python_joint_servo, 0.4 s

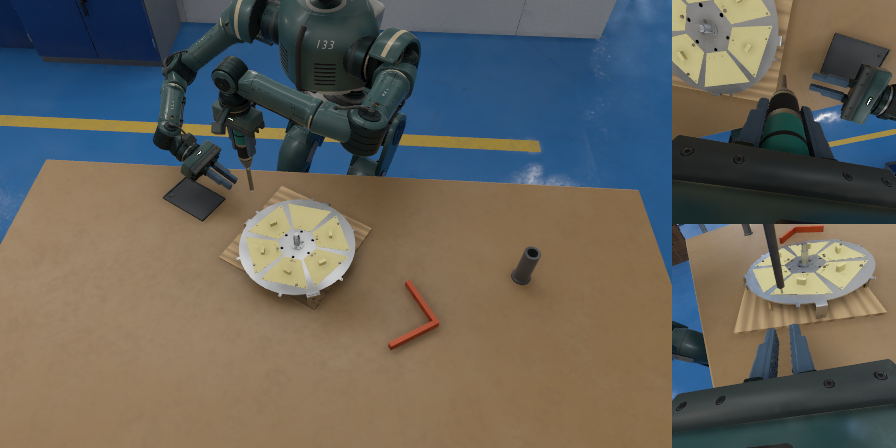R joints 33 43 -46 101 -67 59 -72, 414 -52 78, -7 93 -37, 99 10 5, 15. L joints 102 19 -81 97 -77 101 82, 412 23 247, 0 0 -100, 2 -100 0, 36. Torso joints 315. Base. Camera 1065 728 1173, -50 -34 -80, -56 83 0
right.servo_j([0.583, 0.750, -0.806, 1.771, -1.162, 1.034, -1.261])
right.gripper.move(0.015)
left.servo_j([1.779, 0.326, -1.420, 1.694, -1.348, 1.759, 1.426])
left.gripper.move(0.036)
torso.move(0.315)
base.move(0.000, 0.000, 0.000)

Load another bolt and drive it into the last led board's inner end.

right.servo_j([0.813, 0.805, -0.914, 1.730, -1.398, 1.233, -1.218])
right.gripper.move(0.012)
left.servo_j([1.751, 0.562, -1.446, 1.759, -1.375, 1.763, 1.539])
left.gripper.move(0.022)
